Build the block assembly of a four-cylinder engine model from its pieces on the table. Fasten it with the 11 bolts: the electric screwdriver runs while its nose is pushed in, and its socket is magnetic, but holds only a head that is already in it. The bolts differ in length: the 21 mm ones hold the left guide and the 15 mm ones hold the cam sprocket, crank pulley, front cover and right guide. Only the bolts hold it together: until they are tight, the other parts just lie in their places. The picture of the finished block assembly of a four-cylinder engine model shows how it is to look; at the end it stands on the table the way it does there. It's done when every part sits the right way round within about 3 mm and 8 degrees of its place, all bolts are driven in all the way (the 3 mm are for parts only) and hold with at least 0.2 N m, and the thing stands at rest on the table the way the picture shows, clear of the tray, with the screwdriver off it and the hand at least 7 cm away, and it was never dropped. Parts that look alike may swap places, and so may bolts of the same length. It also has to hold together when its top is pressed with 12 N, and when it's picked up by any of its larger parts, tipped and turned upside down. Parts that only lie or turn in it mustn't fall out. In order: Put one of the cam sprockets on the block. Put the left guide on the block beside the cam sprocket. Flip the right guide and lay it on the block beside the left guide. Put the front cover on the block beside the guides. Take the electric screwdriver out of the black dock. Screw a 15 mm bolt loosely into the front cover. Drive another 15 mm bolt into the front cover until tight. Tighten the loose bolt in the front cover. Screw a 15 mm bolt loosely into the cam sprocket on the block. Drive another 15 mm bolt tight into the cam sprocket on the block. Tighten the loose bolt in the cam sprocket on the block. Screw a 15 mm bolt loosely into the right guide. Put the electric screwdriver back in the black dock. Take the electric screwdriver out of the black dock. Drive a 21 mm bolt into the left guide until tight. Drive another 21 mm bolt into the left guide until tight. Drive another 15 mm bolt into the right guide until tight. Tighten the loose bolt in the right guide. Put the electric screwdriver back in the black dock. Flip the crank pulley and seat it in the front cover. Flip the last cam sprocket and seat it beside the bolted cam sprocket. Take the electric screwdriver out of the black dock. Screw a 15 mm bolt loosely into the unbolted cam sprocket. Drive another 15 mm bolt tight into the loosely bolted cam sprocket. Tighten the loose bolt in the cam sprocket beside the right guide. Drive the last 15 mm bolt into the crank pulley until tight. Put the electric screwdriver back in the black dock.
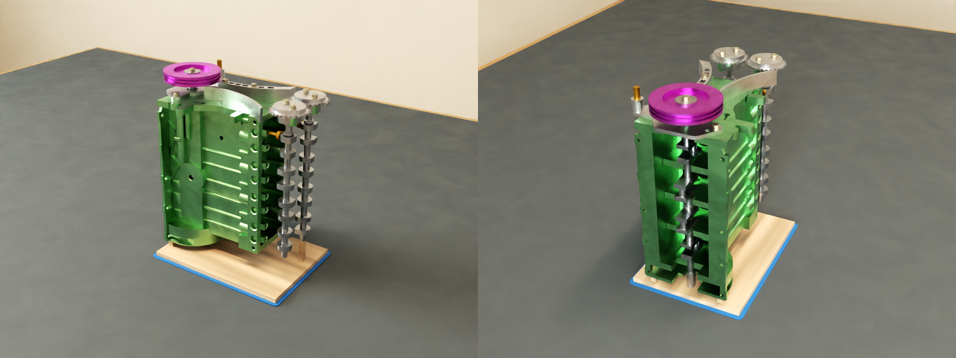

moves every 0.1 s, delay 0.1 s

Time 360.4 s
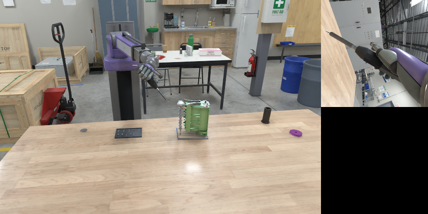C525 R476590518448555435538446425000t566596579i521546590m505537585r489534580l472542575e476572594

R545469496506494511500
R547474496507494511500
R550478496507494511500
R552483497508493512500
R552486497509493512500
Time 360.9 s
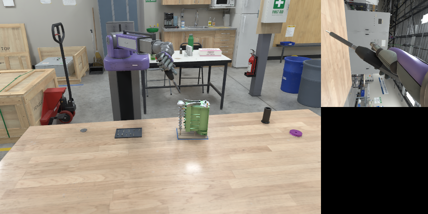C525 R502575515443550436556466424000t566596579i521546590m505537585r489534579l472541575e500556588

R553489496509493513500
R554491495509494513500
R553496495509494513500
R550499496509494513500
R545500498508493512500
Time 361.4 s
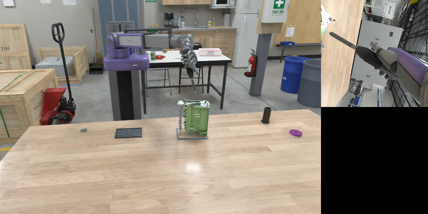C525 R529572512438546437569493427000t566596579i521546590m505537585r489534579l472541575e525549581

R540501498508494511500
R534502498507495509500
R528503498506496508500
R518506500
R507510501502498501500
